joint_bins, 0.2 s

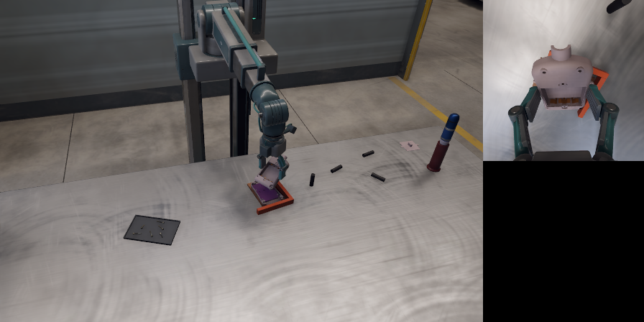R joints -2 83 96 70 3 -85 59, 661 31 92, -4 5 -100, 84 55 -1, 70. Torso joints 670. Base. Camera 1572 -325 888, -76 21 -62, 26 97 1

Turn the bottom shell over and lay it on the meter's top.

124 127 125 125 115 138 109 160 128 128 128 128
